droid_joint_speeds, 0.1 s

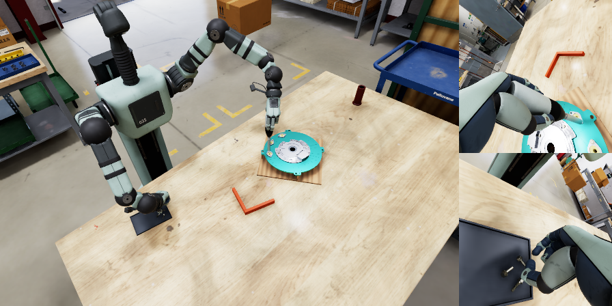R joints 122 6 -7 93 -42 -52 -114, 422 -170 23, 0 0 -100, -68 73 0, 3, tips 15 28 91, 15 51 92, 5 36 62, -8 34 56. L joints 150 23 -28 91 -44 -35 -45, 518 344 203, 0 -5 -100, -74 67 -4, 27, tips 13 -19 104, 20 -58 105, 6 -58 105, -8 -36 47. Torso joints 628. Base. Camera 1124 -329 983, -56 41 -72, 65 75 -7

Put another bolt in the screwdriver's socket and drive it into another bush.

[0.00, 0.00, 0.00, -0.01, 0.00, 0.00, 0.00, 0.96, 0.000, 0.000, 0.000, 0.000, 0.000, 0.000, 0.000, 0.000, 0.000, 0.000, 0.000, 0.000, -0.04, 0.02, 0.00, 0.00, 0.00, 0.02, -0.03, 0.86, -0.006, 0.071, 0.041, 0.007, -0.038, 0.019, 0.005, -0.039, 0.028, 0.000, 0.000, 0.000, 0.000, 0.000, 0.000, 0.00]
